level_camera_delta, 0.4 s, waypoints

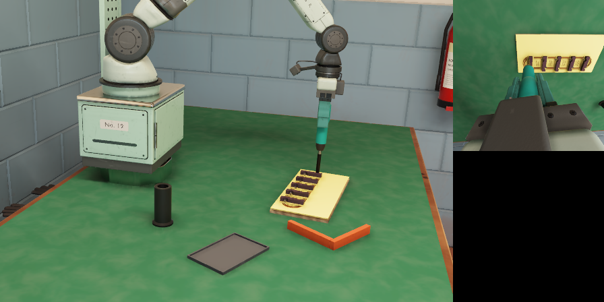R 277 379 1479, -1 100 -1, -17 -1 -98, 34. Camera 552, 1 31 95, 100 -4 0

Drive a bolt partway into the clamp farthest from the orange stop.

R500504500500500499466
